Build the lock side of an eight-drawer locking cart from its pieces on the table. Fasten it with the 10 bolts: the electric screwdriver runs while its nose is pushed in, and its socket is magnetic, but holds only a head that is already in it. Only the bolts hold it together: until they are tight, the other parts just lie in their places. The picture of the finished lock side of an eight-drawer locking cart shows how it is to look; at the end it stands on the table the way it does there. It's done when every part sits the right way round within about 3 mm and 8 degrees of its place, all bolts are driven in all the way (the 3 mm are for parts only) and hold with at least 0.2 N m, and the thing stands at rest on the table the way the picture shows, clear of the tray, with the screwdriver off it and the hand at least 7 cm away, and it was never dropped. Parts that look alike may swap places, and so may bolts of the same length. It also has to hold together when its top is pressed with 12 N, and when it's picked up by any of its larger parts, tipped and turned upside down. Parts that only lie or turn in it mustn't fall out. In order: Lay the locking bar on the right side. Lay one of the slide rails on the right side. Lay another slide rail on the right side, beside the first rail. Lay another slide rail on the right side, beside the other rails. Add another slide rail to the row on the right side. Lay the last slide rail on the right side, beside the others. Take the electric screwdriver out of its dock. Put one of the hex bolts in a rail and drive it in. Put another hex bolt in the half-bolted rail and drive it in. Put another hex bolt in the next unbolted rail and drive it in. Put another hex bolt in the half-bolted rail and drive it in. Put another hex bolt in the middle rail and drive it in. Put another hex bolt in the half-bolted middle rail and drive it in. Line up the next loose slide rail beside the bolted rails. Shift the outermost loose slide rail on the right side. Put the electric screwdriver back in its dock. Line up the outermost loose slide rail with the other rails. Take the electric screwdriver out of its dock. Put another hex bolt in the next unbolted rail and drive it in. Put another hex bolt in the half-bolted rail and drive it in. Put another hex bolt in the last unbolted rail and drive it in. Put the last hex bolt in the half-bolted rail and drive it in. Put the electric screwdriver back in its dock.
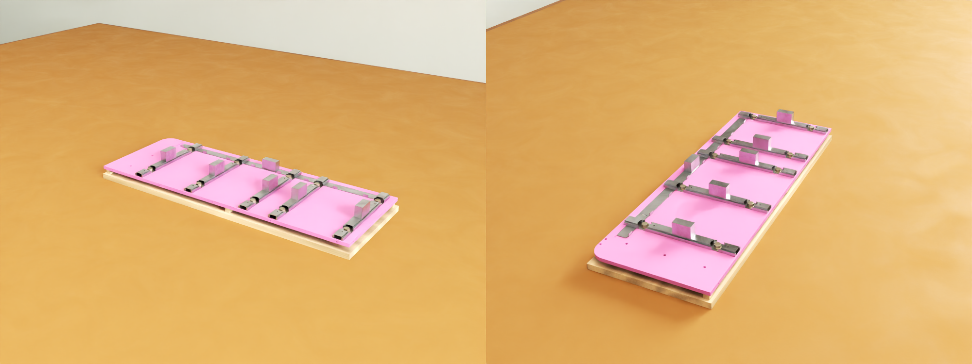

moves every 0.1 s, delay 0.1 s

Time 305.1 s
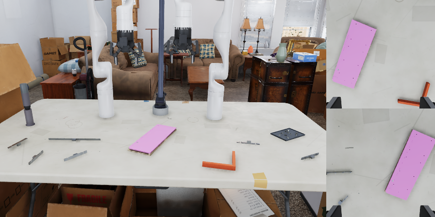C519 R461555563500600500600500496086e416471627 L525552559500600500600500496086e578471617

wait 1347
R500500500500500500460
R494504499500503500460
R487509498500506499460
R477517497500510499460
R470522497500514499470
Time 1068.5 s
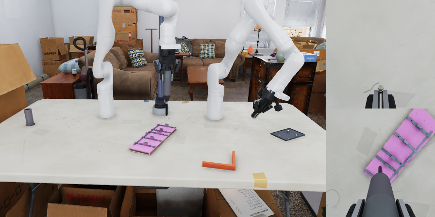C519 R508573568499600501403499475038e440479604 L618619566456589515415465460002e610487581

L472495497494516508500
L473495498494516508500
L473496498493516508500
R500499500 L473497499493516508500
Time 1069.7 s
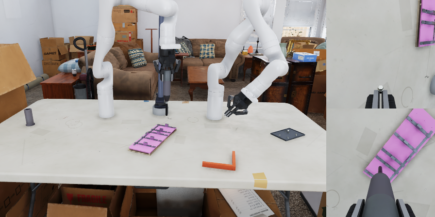C519 R508573568499600501403500475038e440478604 L581617563441576526434435538002e611489579

L474504497490514509500
L473504498491514510500
L473504497491514510500e502509487
L473504497490513510500
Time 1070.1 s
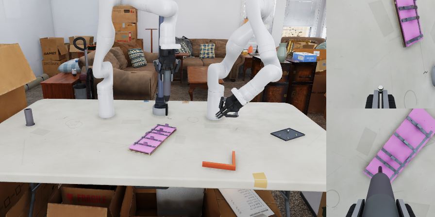C519 R508573568499600501403500475038e440478604 L570618562436571529453434559002e612492574

L473504497490513510500
L474504497490513510500
L474503497490513510500
L473503497490512510500
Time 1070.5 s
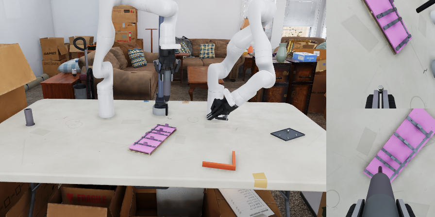C519 R508573568499600501403500475038e440478604 L558620560433567532476439575002e614497569

L473503497489512511500
L474504497489512511500
L474504497489511511500
L473504497489511511500
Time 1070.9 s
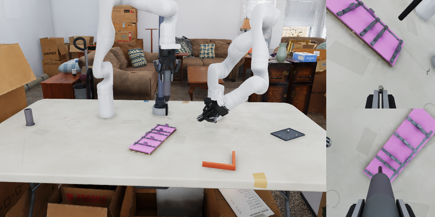C519 R508573568499600501403500475038e440478604 L548621559429562535496448585002e617501565

L473504498489511511500
L473504498489511511500
L472504499489510511500
L472504500488510511500
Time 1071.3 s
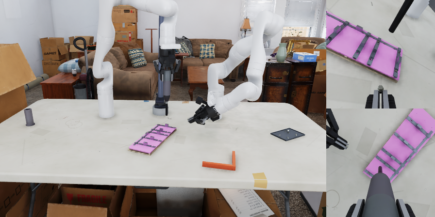C519 R508573568499600501403500475038e440478604 L535623558426555538521466592002e620511556

L473504502488510511500
L473503504488510512500e503521485
L473503505489509512500
L474502508490507510500
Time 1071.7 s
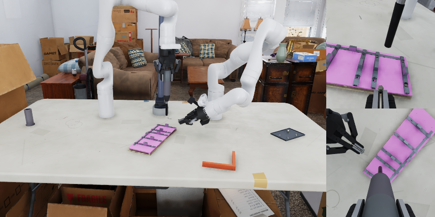C519 R508573568499600501403500475038e440478604 L523625559423549540539487591002e621520550

L476502510491506508500
L478501511
L482501509
L490500505500500501500
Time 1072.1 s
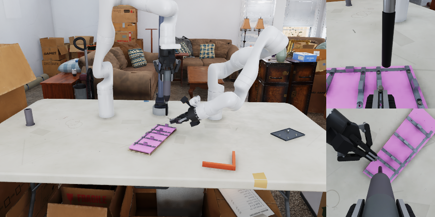C519 R508573568499600501403500475038e440478604 L514626562421546541546500589002e621525547

hold
hold
hold
L500500500
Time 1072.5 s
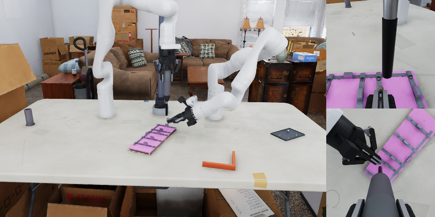C519 R508573568499600501403500475038e440478604 L512626564421546541546500589002e620527546

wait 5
L500500500500500499500
hold
hold
hold
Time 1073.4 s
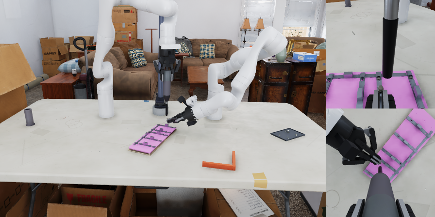C519 R508573568499600501403500475038e440478604 L512626564421546541546500589002e620526546

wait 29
R501501497
R502503495
R502504494
R502503496
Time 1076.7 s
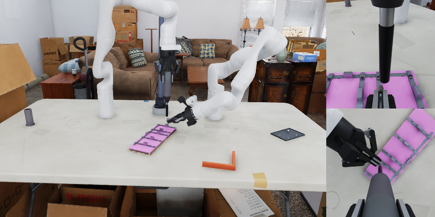C519 R509574566499600501403499475038e441479603 L512626564421546541546500589002e620526546

R501503497 L500499500
R500503499
hold
R500500500
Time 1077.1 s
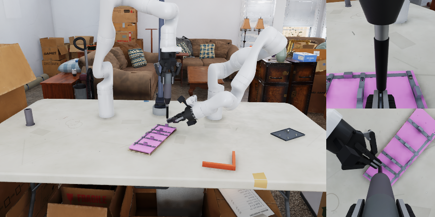C519 R509576565499600501403500475038e441480602 L512625564421546541546500589002e619526546

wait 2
R500499500
hold
R500500500
hold
R500501500
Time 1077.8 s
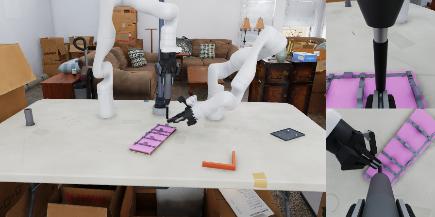C519 R509576565499600501403499475038e442480601 L512625564421546541546500589002e619526546

hold
R500500500
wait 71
L500500500500500501506
hold
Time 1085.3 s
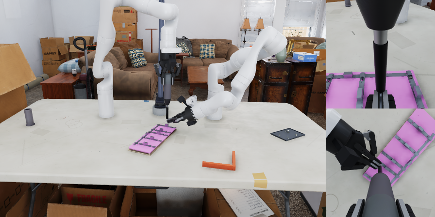C519 R509576565499600501403499475038e442480601 L512626564421546541546500589002e620526546

L500500500500500500500
hold
hold
hold
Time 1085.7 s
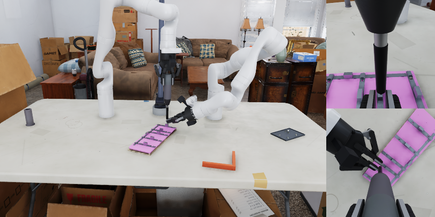C519 R509577565499600501403499475038e442480601 L512625564421546541546500589012e620526546

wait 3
L502500499
L505501498
L508502492499500499500
L508502487499502498488
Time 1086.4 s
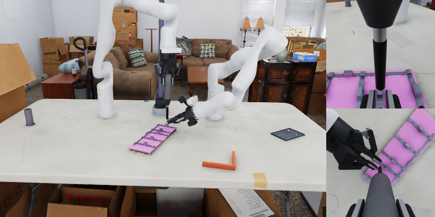C519 R509577565499600501403500475038e441480601 L513626563421546541546500589012e620526546

R500505501 L501502482498503496500
R500515502 L489504480497505495500
R499523503 L481505478496506494500
R499525502 L480506478496506494500
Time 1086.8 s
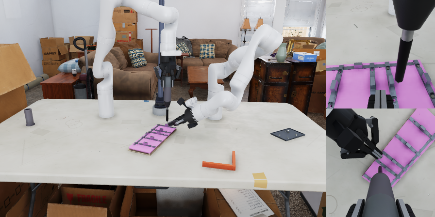C519 R509583566499600501403499475038e442480601 L511627554427553543551501586000e610523544

R499522502 L483511481497505494500
R499518501 L486517486497504495500
R500510501 L492518492498502497500
L497515496e491507494
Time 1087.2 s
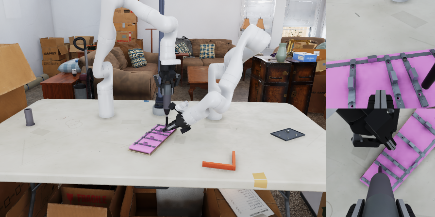C519 R508591566499600501403499475038e444481599 L505633548434560545557500582000e599525540

L500511498
L501509500
L501507500
L501506500
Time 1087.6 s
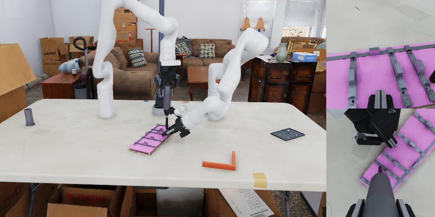C519 R508591567499600501403500475038e444481599 L505637548434560545556500583000e597527539

L500505500
L500505500
hold
L500503500
hold
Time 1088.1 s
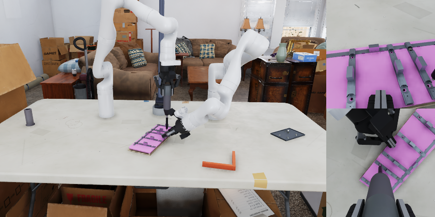C519 R508591567499600501403500475038e444481599 L505638548434560545556500583000e598528538

hold
hold
hold
hold
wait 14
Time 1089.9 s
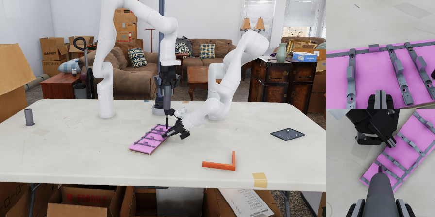C519 R508591567499600501403500475038e444481599 L505638548434560545556500583000e598528538

hold
hold
hold
hold
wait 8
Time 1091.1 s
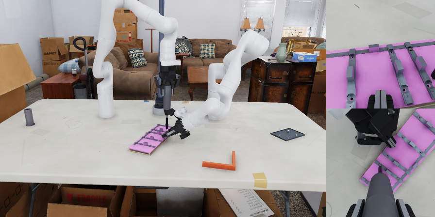C519 R508591567499600501403500475038e444481599 L505638548434560545556500583000e598528538

hold
hold
hold
hold
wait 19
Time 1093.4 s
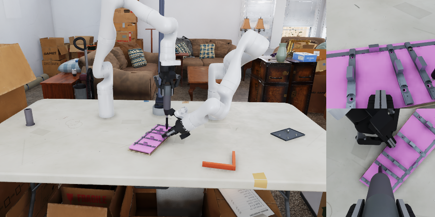C519 R508591567499600501403500475038e444481599 L505638548434560545556500583000e598528538

hold
hold
hold
hold
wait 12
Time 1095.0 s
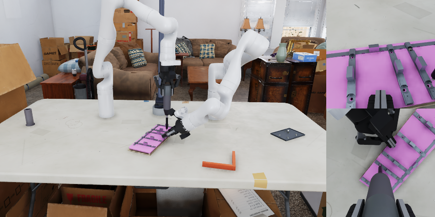C519 R508591567499600501403500475038e444481599 L505638548434560545556500583000e598528538

hold
hold
hold
hold
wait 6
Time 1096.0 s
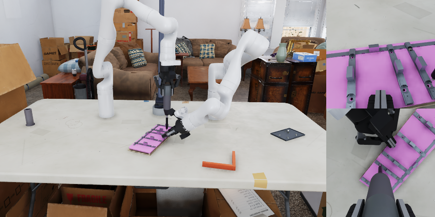C519 R508591567499600501403500475038e444481599 L505638548434560545556500583000e598528538

hold
hold
hold
hold
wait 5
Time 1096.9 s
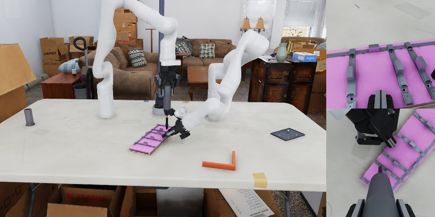C519 R508591567499600501403500475038e444481599 L505638548434560545556500583000e598528538

hold
hold
hold
hold
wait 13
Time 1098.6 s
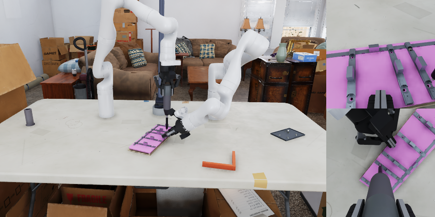C519 R508591567499600501403500475038e444481599 L505638548434560545556500583000e598528538

hold
hold
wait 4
R500499499
R501500497
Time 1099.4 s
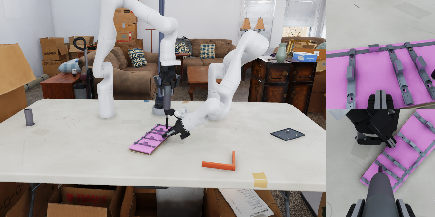C519 R508591567499600501403500475038e444481599 L505638548434560545556500583000e598528538

R501501497
R501501498
R501501499
R500502499
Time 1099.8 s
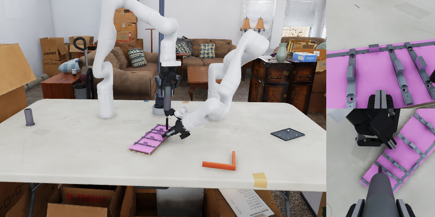C519 R509591566499600501403500475038e444482598 L505638548434560545556500583000e598528538

R500502499
hold
hold
R500498500
